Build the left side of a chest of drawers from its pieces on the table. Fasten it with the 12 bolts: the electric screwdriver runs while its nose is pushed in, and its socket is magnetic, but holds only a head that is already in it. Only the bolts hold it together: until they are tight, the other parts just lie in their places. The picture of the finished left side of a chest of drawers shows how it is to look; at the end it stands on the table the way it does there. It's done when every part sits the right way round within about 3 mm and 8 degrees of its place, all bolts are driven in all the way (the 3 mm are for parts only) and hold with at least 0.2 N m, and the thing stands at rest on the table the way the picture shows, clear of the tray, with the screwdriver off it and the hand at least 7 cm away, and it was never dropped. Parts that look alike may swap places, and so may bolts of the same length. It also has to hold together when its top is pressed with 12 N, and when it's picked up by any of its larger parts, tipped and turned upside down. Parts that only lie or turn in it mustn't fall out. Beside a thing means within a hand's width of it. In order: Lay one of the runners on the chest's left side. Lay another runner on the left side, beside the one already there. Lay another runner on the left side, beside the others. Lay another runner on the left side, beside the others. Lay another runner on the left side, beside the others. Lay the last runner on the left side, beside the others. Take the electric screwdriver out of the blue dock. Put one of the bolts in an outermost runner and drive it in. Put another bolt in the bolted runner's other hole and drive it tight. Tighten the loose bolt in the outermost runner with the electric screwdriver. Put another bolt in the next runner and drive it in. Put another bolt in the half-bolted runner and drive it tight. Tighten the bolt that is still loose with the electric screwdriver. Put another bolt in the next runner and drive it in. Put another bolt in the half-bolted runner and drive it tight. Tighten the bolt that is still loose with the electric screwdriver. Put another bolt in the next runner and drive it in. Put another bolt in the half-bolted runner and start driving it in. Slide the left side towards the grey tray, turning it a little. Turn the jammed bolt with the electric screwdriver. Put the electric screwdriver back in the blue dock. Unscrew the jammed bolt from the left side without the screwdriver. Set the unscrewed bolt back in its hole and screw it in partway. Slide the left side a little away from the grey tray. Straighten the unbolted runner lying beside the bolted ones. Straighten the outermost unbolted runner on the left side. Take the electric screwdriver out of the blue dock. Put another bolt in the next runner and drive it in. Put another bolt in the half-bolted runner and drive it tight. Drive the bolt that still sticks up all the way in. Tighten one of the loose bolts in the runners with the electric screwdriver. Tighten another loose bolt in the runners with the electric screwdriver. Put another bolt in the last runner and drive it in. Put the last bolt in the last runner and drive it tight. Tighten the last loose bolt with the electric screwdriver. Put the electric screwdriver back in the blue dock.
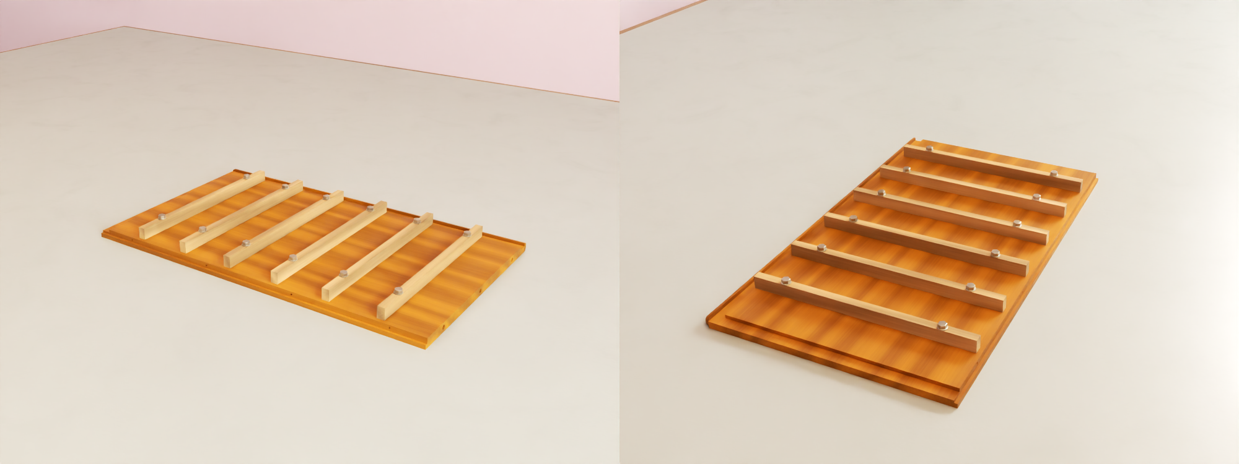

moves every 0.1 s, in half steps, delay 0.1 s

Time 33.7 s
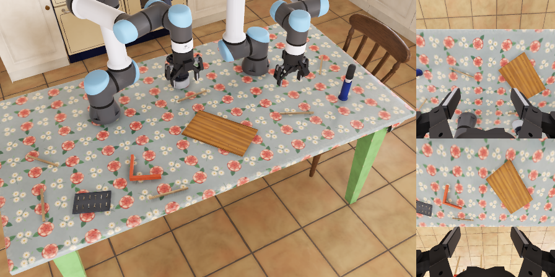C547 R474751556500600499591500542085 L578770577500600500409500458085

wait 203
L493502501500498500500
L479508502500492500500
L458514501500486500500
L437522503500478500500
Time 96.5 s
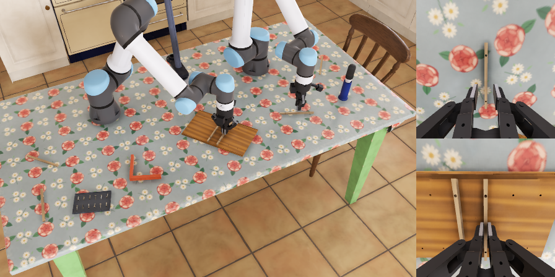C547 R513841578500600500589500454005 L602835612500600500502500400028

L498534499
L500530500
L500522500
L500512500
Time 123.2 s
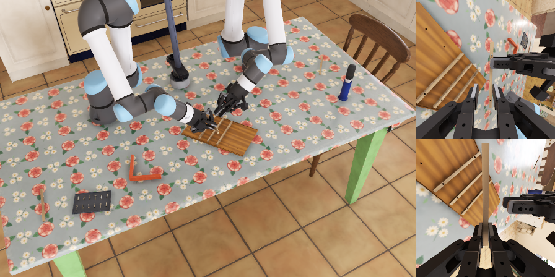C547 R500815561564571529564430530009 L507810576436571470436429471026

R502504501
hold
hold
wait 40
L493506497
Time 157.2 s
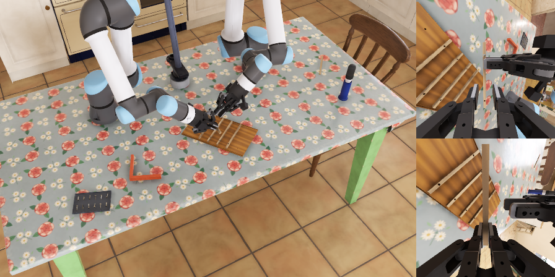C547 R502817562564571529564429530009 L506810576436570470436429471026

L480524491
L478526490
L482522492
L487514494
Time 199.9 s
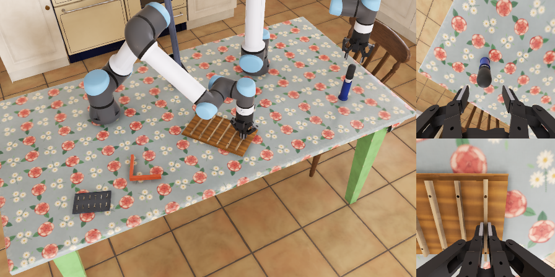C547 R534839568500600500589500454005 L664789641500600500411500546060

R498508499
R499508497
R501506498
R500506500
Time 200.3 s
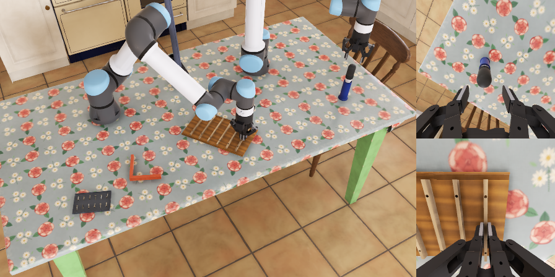C547 R534840568500600500589500454005 L664789641500600500411500546060

hold
R500504500
R500504500
R500504500
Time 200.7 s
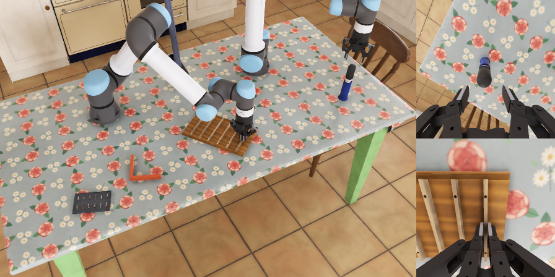C547 R534841568500600500589500454005 L664789641500600500411500546060

R500504500
hold
hold
R500502500
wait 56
R500502500500500500514
R500502500500500500510 L501508498
L501520498
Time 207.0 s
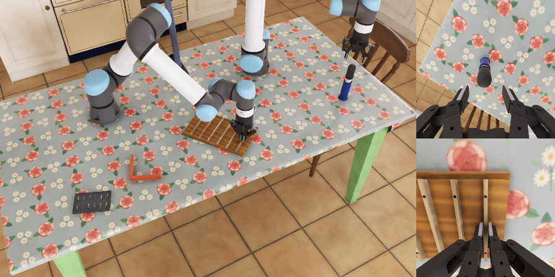C547 R534841568500600500589500454020 L664789641500600500411500546060

L503536499
L503548499
R500488500 L503552499
R498472499 L501546498
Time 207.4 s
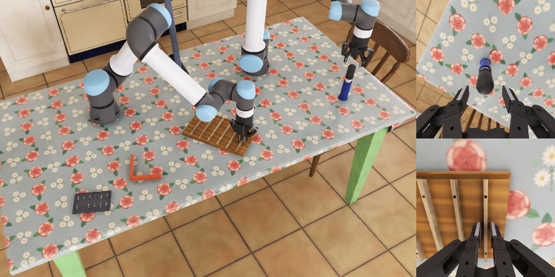C547 R534842568500600500589500454016 L664796640500600500411500546060

R484456493500504500500 L500536500
R459448484503512499500 L500526500499500497460
R435456474503522499500 L500512500499500497460
R415476465503530499500 L500504500500500500460
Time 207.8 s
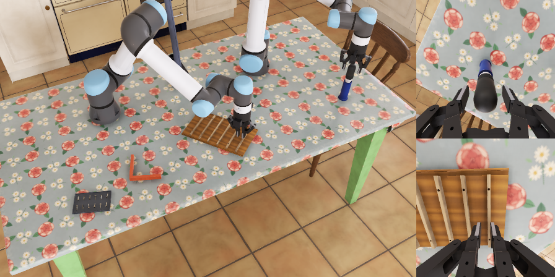C547 R530833566501600500587499451016 L665804640500600500411500546060

R404490460503534499500 L500500500500500500490
R403494457503538497500 L500500500500500500490
R405498458503542497500 L500500500500500500490
R404500460503544499494
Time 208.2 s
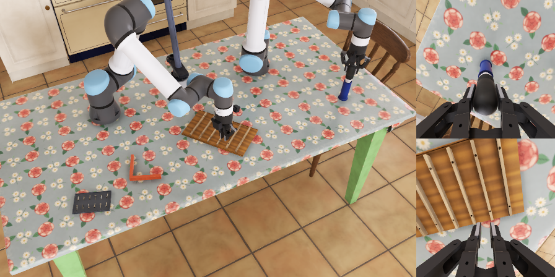C547 R510829558503600502572499430016 L664805640500600500411500546036

R406498461503546499500
R407498459503548497500
R410500461502548496500
R412500461502548496500
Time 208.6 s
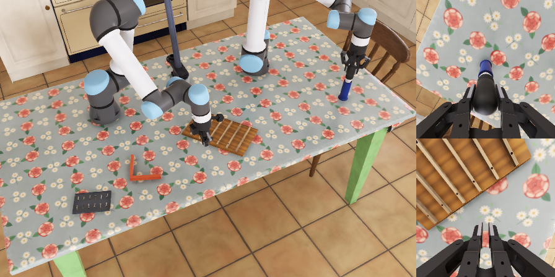C547 R489829549507600503543499410010 L664805640500600500411500546036

R412498461502550496500
R412498461502552496500
R412498461499552497500
R414498462499550497500
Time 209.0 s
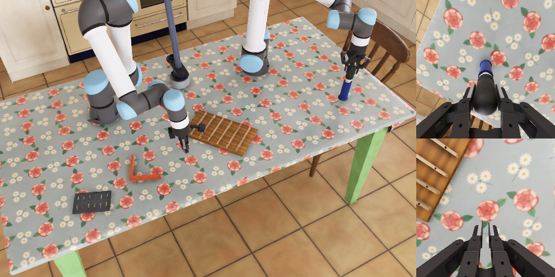C547 R469829540512599501506500400010 L664805640500600500411500546036

R414498462499550497500
R412498461499552497500
R412500461497552497500
R412500461497552497500
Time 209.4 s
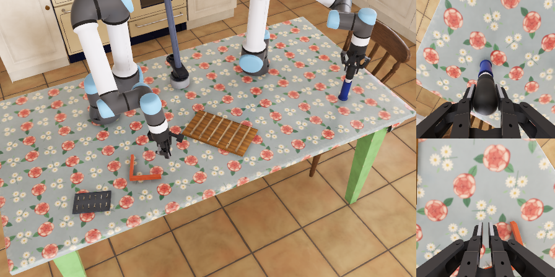C547 R450829532515599495467500405010 L664805640500600500411500546036

R410498461497552497500
R410496461496550498500
R408498460496548498500
R408498460496548500500
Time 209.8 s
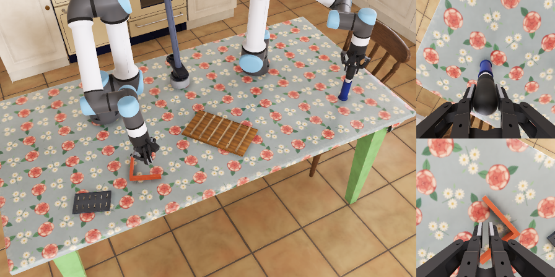C547 R430828523515598488434501425010 L664805640500600500411500546036

R407498459496548500500
R407498457496546500500
R406498456496544500500
R403498457496540500500
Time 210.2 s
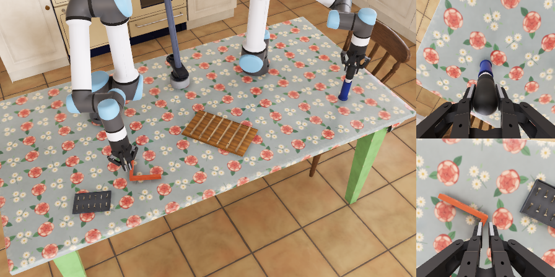C547 R409828515511597480412501453010 L664805640500600500411500546036

R400498458496538500500
R403498457496534500500
R414502462497528503500
R427508468498520504500
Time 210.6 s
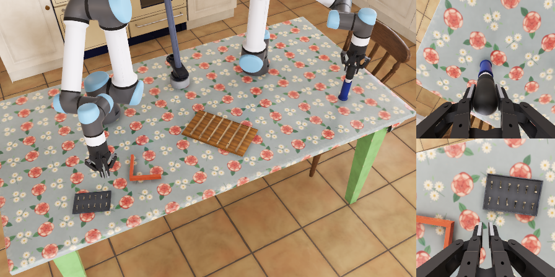C547 R388827506506597475402501480010 L664805640500600500411500546036

R449514477499512502500
R474518489
R492514494
hold
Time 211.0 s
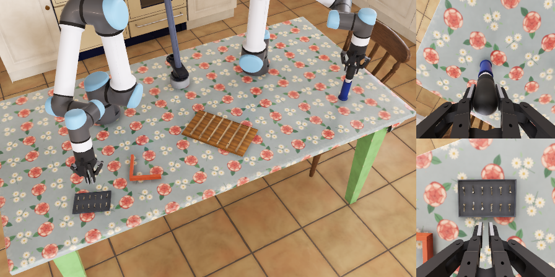C547 R376830501503597474400501491010 L664805640500600500411500546036

hold
R500500500
hold
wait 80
R503502488504500502500 L500490500
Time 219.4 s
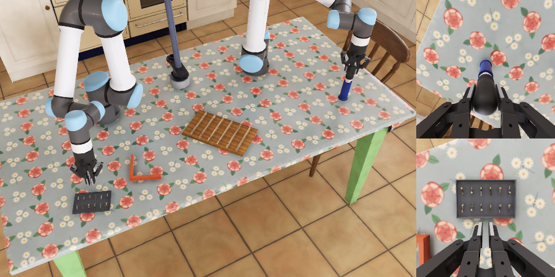C547 R376831500503597474400500491010 L664805640500600500411500546036

R507506475510498502500 L500476500
R511510459521498503500 L500454500
R514514449528500501500 L499434502
R515518446528498501500 L500412500
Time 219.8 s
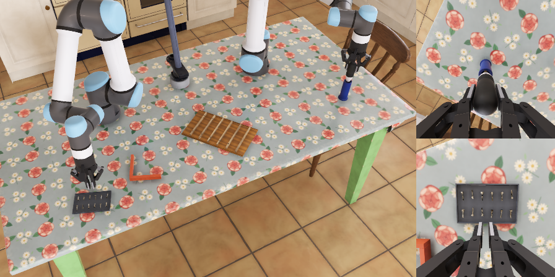C547 R377832495501598482401500490010 L664800640500600500411500546036

R514520447525498502500 L500396500
R510520463514500502500 L499392497
R504520482 L496394494
R501514494 L477420468
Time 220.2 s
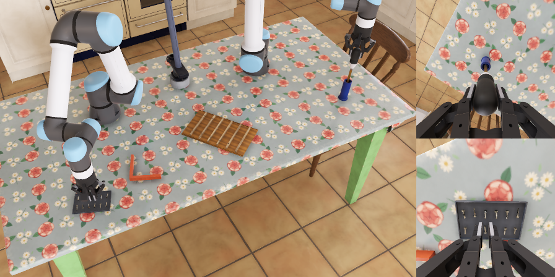C547 R380836485500600500401500489010 L664779640501600500411501546036

L453454438
R500500500 L437482420
L432496416
L428500420
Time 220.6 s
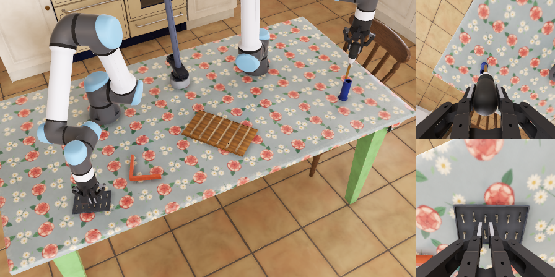C547 R380838484500600500401500489010 L655767629501600500411500546036

R500500500 L422500424
L419500427
L419500431
L415500434
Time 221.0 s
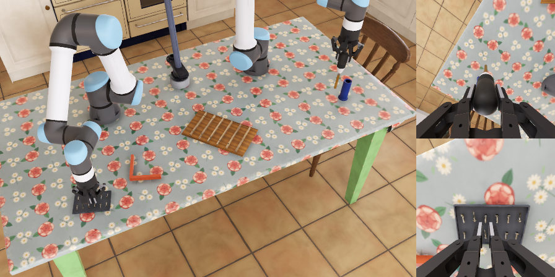C547 R380838484500600499401500489010 L639768612501600500411501546036

L409500438
L407500444
L405500447
L405500454
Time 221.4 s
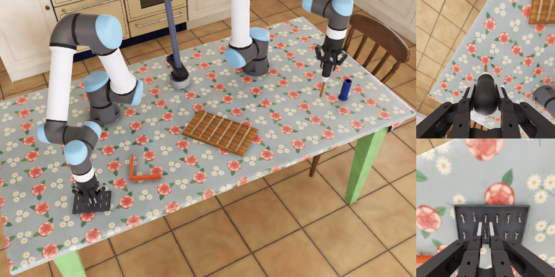C547 R380838484500600499401500489010 L619768598501600500411501546036

L402500459
L400500465
L398500468
L396500474
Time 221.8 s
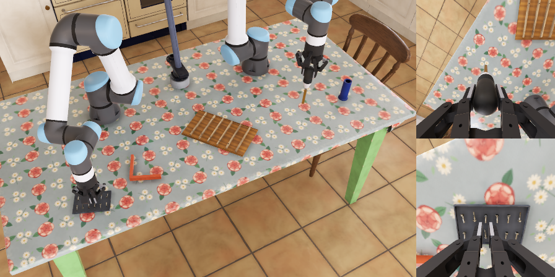C547 R380838484500600499401500489010 L597769589501600500411500546036

L396500478
L395500485
L396502487
L396502493
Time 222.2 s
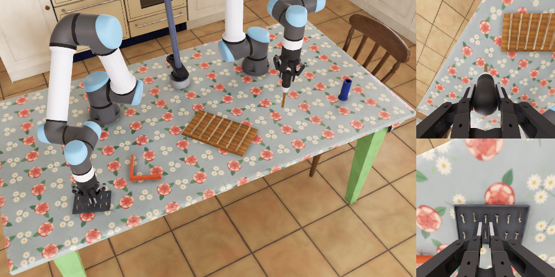C547 R380838484500600499401500489010 L574769584501600500411501546036

L393500499
L395500504
L393504510
L395504515
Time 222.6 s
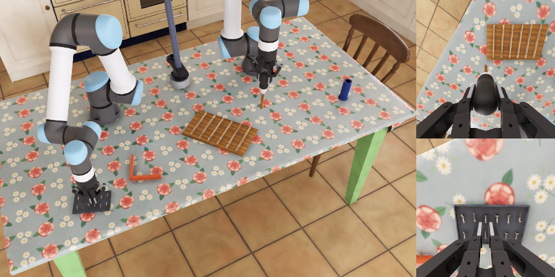C547 R380838484500600499401500489010 L551770584501600500411501546036

L394502521
L396504528
L399504532
L401504535
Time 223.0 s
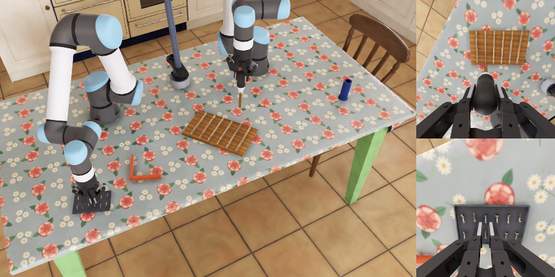C547 R380838484500600499401500489010 L527771588501600500411501546036

L404502539
L412502540
L423504536
L441504529
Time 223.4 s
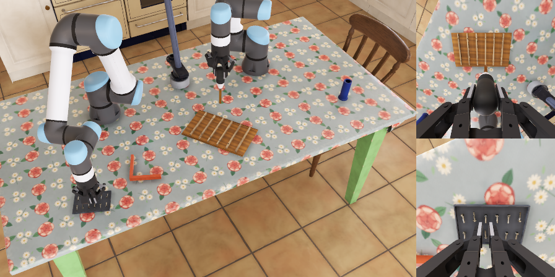C547 R380838484500600499401500489010 L506772597501600500411501546036

L463502519
L483500508
hold
hold
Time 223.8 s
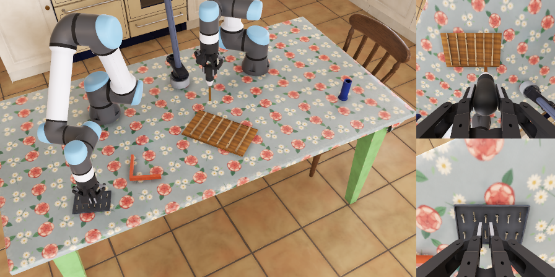C547 R380838484500600499401500489010 L497773601500600500411500546036

hold
hold
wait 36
R500502500
R500506500
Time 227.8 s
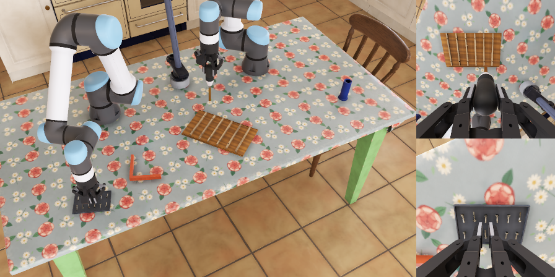C547 R380838484500600499401500489010 L497773601500600500411500546036

R500510500
R500510500
R500510500
R500512500
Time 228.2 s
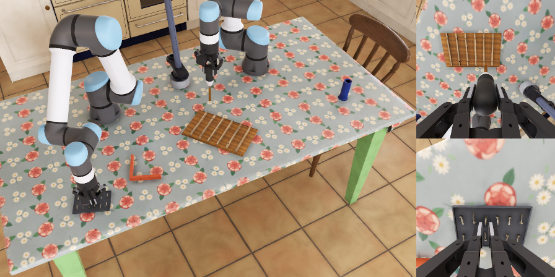C547 R380840484500600500401500489010 L497773601500600500411500546036

R500512500
R500512500
R500508500
R500506500
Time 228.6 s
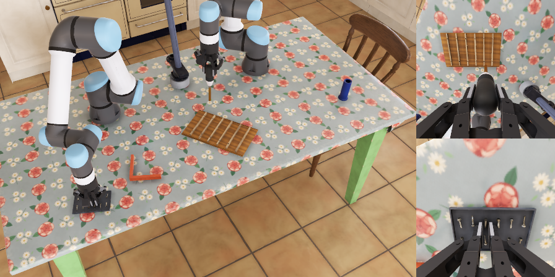C547 R380843484500600500401500489010 L497773601500600500411500546036

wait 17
R500502500500500500495
R500502500500500500495
R500502500500500500495
hold
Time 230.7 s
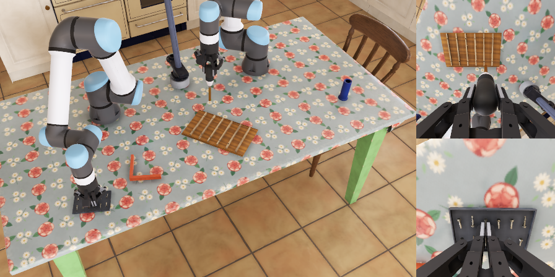C547 R380843484500600500401500489002 L497773601500600500411500546036

hold
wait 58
R500498500
R500486500
R504468502500498500500
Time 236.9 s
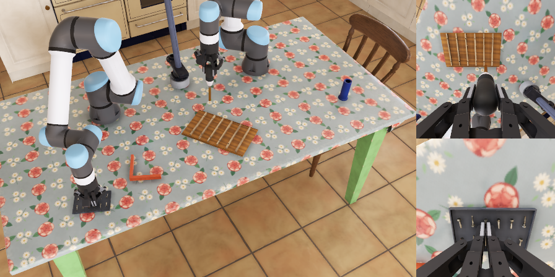C547 R380843484500600500401500489002 L497773601500600500411500546036

R515446506496492500500
R528430510492486499500
R547424518488478497500
R561424525483472495500
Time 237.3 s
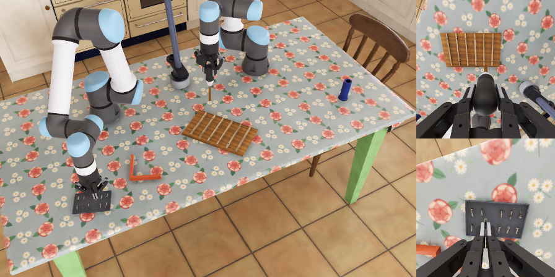C547 R385830485501600495402500482002 L497773601500600500411500546036

R569426528481468494500
R571430527481464494500
R571430527478462490500
R573436528480460487500
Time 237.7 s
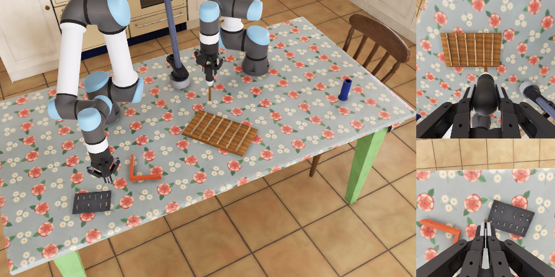C547 R400814492508598481410499457002 L497773601500600500411500546036

R577444529480458485500
R580454531479456482500
R584464533480456480500
R586476533483456479500
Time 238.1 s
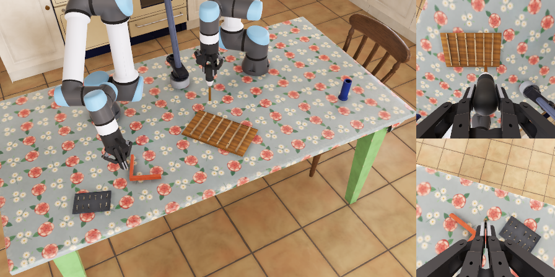C547 R417802498526592471428499431002 L497773601500600500411500546036

R588486534484454476500
R588494534485454474500
R589500535488454473500
R591502538491454472500
